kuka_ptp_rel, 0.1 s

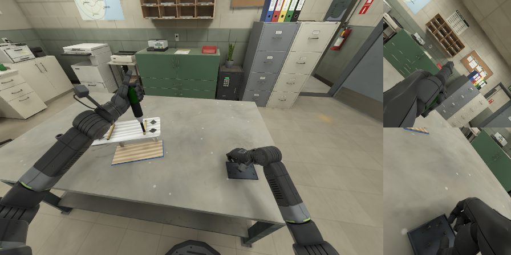R joints 26 19 -17 98 36 -78 -17, 507 -155 784, 1 0 -100, 79 62 1, 16, tips 17 24 107, 17 67 108, 6 43 74, -10 40 66, -22 40 59. L joints 30 56 -14 118 30 -24 120, 551 243 1171, 54 -84 7, -83 -54 -14, 0, tips 65 -95 80, 22 -41 77, 5 -39 77, -11 -36 75, -29 -44 76. Torso joints 277. Base. Head 7 38. Camera 103 12 1376, 75 10 -65, 13 -99 -1

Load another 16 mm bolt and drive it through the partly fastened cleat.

R: GRIP(8.0)
R: SET_index({index_x 0.4, index_y -2.5, index_z 0.4})
L: GRIP(0.5)
